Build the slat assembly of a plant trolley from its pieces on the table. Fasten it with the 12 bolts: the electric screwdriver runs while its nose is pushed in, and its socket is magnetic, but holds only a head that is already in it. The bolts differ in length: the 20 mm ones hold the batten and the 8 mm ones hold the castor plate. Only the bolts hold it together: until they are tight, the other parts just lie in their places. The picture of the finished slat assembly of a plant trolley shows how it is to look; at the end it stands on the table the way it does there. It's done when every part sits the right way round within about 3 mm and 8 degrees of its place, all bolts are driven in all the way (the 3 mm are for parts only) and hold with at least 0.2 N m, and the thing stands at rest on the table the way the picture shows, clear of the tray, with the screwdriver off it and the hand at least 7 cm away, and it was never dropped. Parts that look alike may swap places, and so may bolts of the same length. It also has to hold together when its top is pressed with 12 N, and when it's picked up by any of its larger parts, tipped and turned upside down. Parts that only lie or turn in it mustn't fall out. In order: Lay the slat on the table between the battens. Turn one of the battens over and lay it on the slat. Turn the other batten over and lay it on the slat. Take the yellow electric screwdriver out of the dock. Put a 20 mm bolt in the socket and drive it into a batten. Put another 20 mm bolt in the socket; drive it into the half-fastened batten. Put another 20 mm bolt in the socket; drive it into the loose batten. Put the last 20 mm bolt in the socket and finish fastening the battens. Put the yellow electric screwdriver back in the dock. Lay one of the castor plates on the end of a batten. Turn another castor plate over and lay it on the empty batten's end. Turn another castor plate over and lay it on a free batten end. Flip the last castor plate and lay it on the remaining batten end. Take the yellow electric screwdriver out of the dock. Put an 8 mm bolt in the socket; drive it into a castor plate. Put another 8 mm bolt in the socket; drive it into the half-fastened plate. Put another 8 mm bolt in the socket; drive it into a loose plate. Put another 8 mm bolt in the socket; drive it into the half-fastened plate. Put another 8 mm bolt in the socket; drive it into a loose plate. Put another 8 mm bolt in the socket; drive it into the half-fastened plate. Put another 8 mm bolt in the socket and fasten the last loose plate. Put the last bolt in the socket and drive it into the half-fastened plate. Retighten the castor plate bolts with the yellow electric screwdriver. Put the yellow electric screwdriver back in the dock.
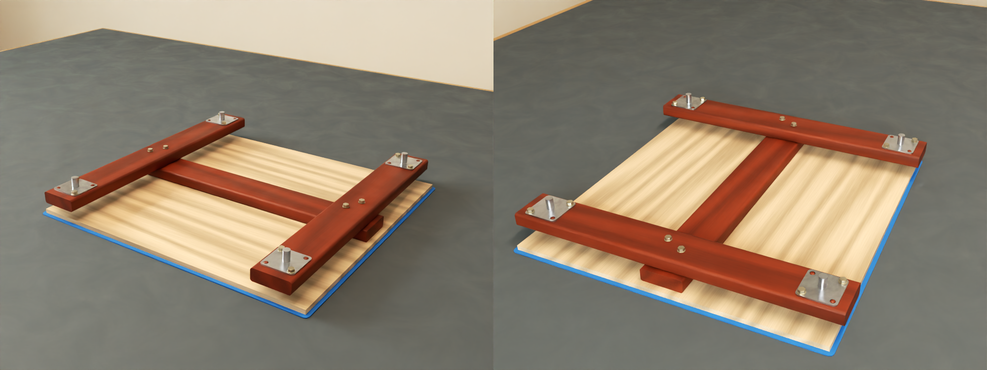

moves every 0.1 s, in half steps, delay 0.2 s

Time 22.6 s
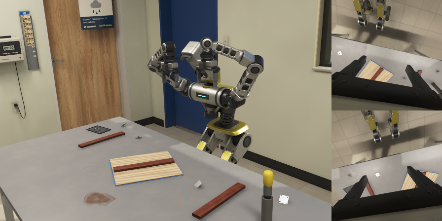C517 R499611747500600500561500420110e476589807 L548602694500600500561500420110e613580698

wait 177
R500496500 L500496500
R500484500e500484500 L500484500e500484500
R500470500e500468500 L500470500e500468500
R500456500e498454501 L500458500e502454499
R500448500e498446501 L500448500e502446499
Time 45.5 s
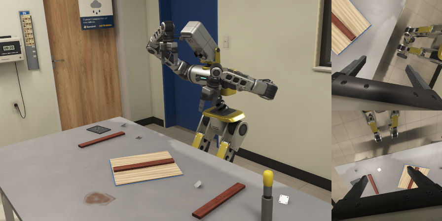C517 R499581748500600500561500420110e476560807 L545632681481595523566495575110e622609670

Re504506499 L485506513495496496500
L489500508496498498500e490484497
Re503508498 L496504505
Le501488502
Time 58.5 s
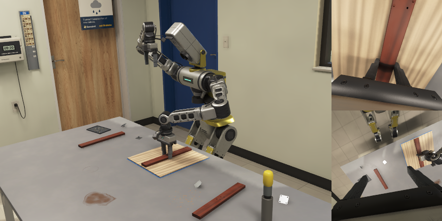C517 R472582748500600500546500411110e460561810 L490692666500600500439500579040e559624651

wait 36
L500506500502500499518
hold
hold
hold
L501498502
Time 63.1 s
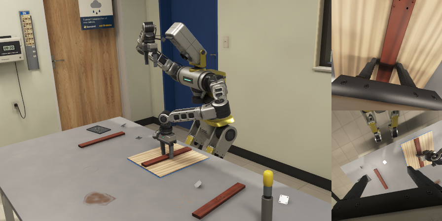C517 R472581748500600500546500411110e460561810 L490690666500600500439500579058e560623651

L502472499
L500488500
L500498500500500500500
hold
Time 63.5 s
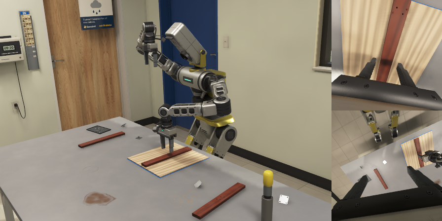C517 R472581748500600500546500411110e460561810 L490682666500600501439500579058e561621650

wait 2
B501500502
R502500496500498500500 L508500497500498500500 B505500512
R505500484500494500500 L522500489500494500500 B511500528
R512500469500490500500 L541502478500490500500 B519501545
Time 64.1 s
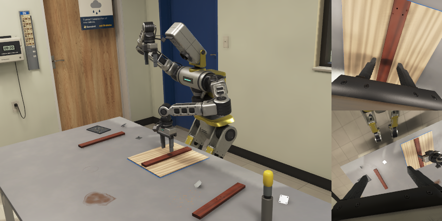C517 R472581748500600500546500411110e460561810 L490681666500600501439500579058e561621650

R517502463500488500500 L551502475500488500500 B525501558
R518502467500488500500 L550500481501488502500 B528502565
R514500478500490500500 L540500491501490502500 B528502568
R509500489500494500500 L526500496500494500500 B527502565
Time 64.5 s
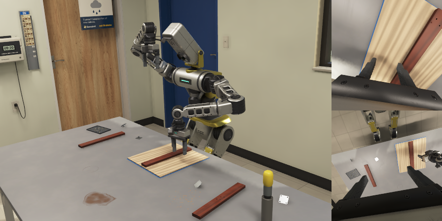C517 R474582727500600500564500423110e453560790 L509681651500600500423500564058e578619649

R502500499 L504500499e500492500 B523501556
R491500509500504500500 L481500501500504500500 B518501543
R483500520500510500500 L461500504500508500500 B511500527
R476500525500512500500 L449500505500512500500
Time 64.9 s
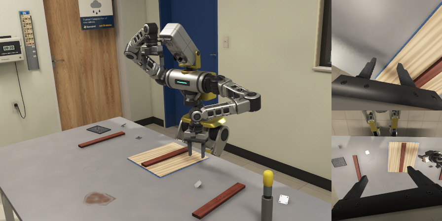C517 R477581706500600501579500439110e445560763 L527681639499600500411499546058e598617652

R471500528500512500500 L442498505499514498500
R477500526500512500500e481496529 L452498505499512498500
R488500514 L472500503
L488500501500502500500
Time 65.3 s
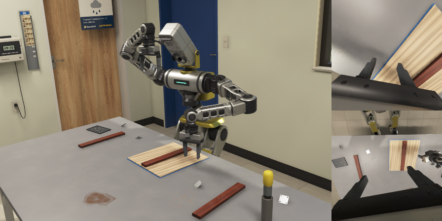C517 R472582708500600500576500434110e439561761 L519681639500600500414500551058e592619650

R500500503500500500500 L496500501
hold
hold
hold
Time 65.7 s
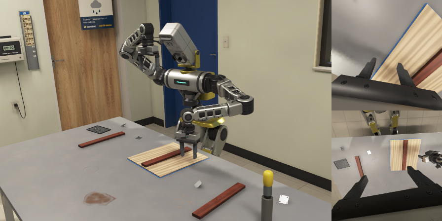C517 R471582709500600501574500433110e438560763 L517681639500600500415500553058e588620649

hold
L500500500
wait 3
R495506504
R488516507500500500496e491496521
R472532513500502500500e485490543
R457548519500502500497e479492560
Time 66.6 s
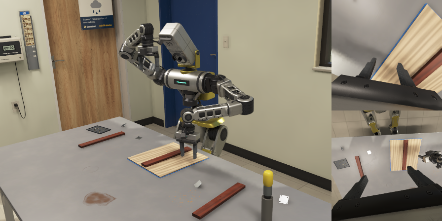C517 R471583710500600501574500433108e437560764 L517681639500600500415500553058e588620649

R443562524500502500500e467506561
R437568526500504500496
R436570527
R436574524500504500497
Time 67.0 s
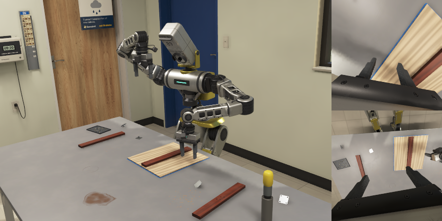C517 R461593714500600500573500432099e432559774 L517681639500600500415500553058e588620649

R436572524e463542544
R434570525500502500496
R434570525500504500500
R436572524500504500497
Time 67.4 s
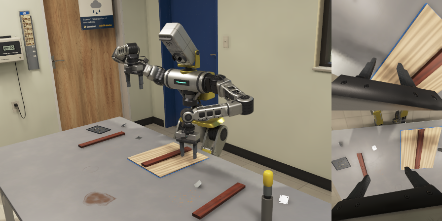C517 R447609719500600500571500430092e423568784 L517681639500600500415500553058e588620649

R437572526
R437572529500502500497e482540543
R434574528500504500500
R433574527500504500496
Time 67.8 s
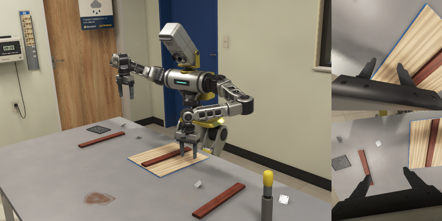C517 R433624725501600500570500429086e417579793 L517681639500600500415500553058e588620649

R434574528501504502500
R434572531501504502497
R435572530
R437574529498502501497
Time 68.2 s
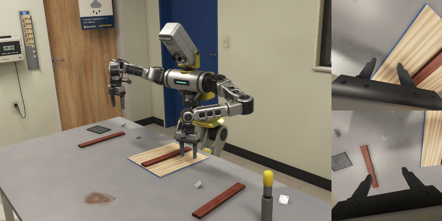C517 R419640731501600501568500427079e414588801 L517681639500600500415500553058e588620649

R437574526498502501500
R436572527500504500496e500524520
R436572527
R434570525500504500500
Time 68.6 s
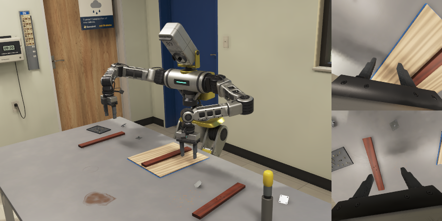C517 R406656737501600500567500426072e413596808 L517681639500600500415500553058e588620649

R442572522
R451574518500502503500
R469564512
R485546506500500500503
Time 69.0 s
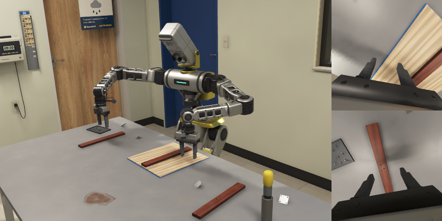C517 R394670742502600501565500424072e413601810 L517681639500600500415500553058e588620649

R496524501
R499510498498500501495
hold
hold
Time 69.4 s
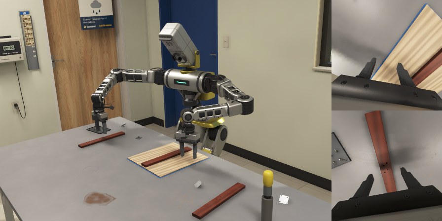C517 R390680743501600501565500424073e412605808 L517681639500600500415500553058e588620649

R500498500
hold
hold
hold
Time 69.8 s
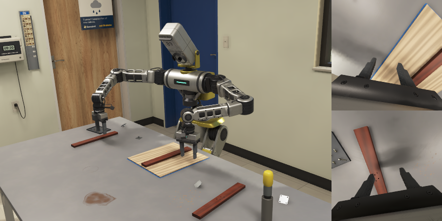C517 R390680743500600500565500424070e412605809 L517681639500600500415500553058e588620649

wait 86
R498500501
R491496501
R481492504
R464488509
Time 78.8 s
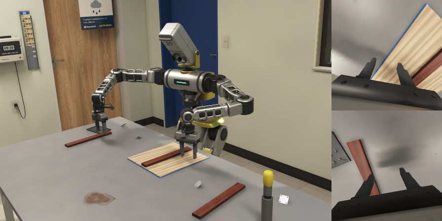C517 R389680744500600500565500424070e412605809 L517681639500600500415500553058e588620649

R446484514
R432480515500498500500e498490484
R427480516
R433492514
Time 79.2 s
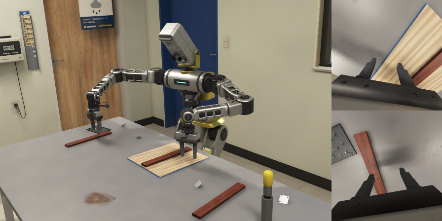C517 R380677746501600500565500424070e412605808 L517681639500600500415500553058e588620649

R449512512
R473524507501498502500
R491522504
R500512503
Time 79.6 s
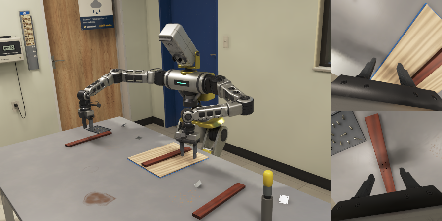C517 R368677748501600500566500424070e411604804 L517681639500600500415500553058e588621649

R500504500
hold
hold
hold
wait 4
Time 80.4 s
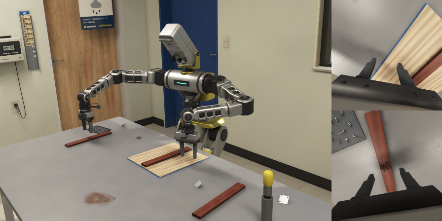C517 R368679749500600501566500425070e411606803 L517681639500600500415500553058e588621649

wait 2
R500500500500500500496
R500508503
R498518504500502500490
R498534504
R498548504
R498548504
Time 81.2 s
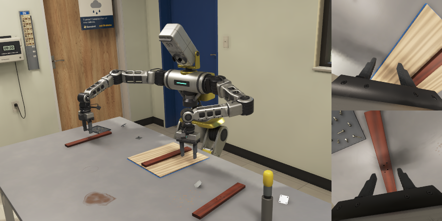C517 R367681749500600501566500425058e411606803 L517681639500600500415500553058e588621649

R500538503
R500528500
R500522500500500500503
R500514500
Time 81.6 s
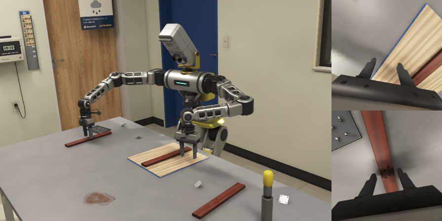C517 R367690750500600501565500424058e411610801 L517681639500600500415500553058e588621649

R500506500500502500495
hold
R500500500500500500460
R500500500500498500460
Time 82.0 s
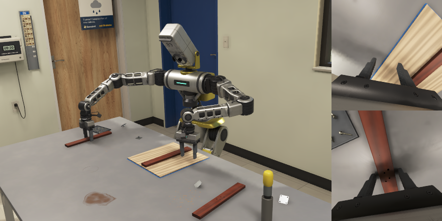C517 R367694750500600501565500424059e411612800 L517681639500600500415500553058e588621649

R500500500500500500490
R500500500500500500490
R500500500500500500490
hold
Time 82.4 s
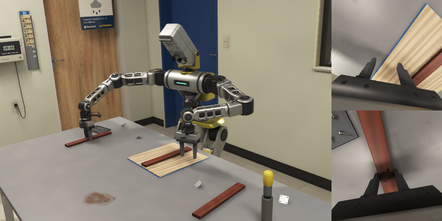C517 R367694750500600501565500424040e411612800 L517681639500600500415500553058e588621649

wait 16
R500498500 L498498501
R500486500 L490492507505506506500
R502472499 L480484517509516513500
R503458498499502498500 L466470532518526524500
R506450495498504497500 L454458546524536532505
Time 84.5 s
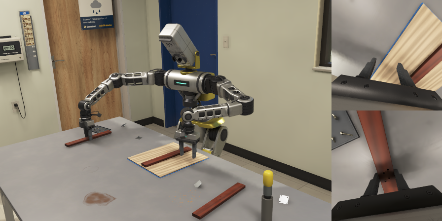C517 R367692750500600501565500424040e411611800 L515680640497600503417496555058e588621649

R517450490494510492500 L449450549524540540500
R530454480491516487500 L448448550523540545500
R551458465485528479500 L446446552520540547500
R570460449480540470500e502490516 L445446550518538549500
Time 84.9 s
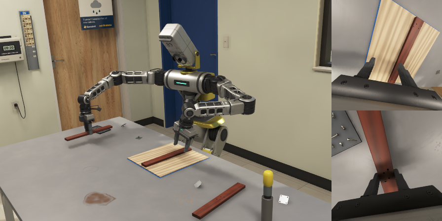C517 R369683749503600498562497422040e411608803 L507672648479596519434472570063e590620649

R579460442479546461500 L446444552516536553500e502510503
R584460442479548458500e503496515 L446442552513534555503
R586460442483546453500 L446442552511532556500
R584450439485546452500 L444436548510530557497
